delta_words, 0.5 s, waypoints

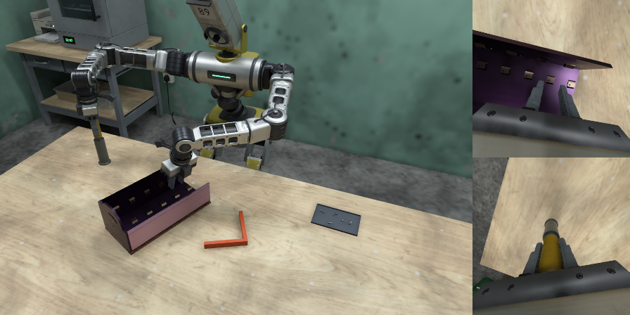R -531 673 1135, 0 100 0, 35 0 -94, 31. L -200 740 906, -22 95 21, 70 0 72, 30. Base. Camera 824, 0 58 82, 100 -1 0

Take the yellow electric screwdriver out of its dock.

R up 17 tipaway 0 close 31 L right 5 up 14 near 1 ccw 2 tipright 1 open 2 B500500500
